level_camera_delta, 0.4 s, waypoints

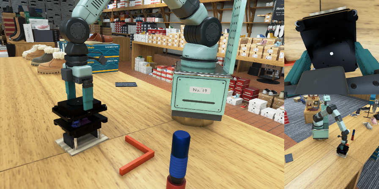R -198 239 611, 0 100 0, -74 0 67, 90. Camera 389, 1 32 95, 100 -4 0

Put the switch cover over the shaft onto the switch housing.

R500501500500500500490
